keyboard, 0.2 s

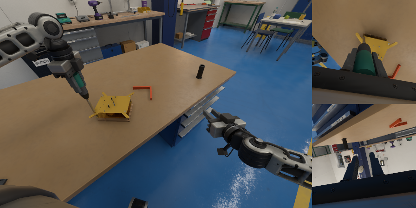R 229 378 325, -16 32 94, -99 0 -17, 28. L -310 288 389, 0 100 0, 1 0 100, 34. Base. Head 14 45. Camera 515, 0 71 71, 100 0 0

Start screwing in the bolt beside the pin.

L> r2 x34
